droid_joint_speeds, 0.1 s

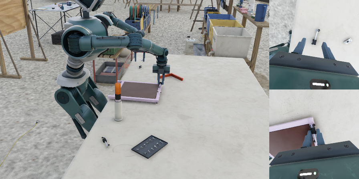R joints 93 -9 -120 60 -71 65 153, 493 76 48, 0 0 -100, 100 1 0, 16. L joints 72 101 -94 114 -96 69 113, 285 489 62, 0 0 -100, 99 17 0, 56. Torso joints 354. Base. Camera 602 -1594 738, -15 90 -41, 99 17 1

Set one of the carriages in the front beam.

[-0.02, -0.01, -0.01, -0.03, 0.00, -0.01, -0.01, 1.00, 0.00, 0.00, 0.00, 0.00, 0.00, 0.00, 0.00, 0.49, 0.000, 0.000, 0.000, 0.00]
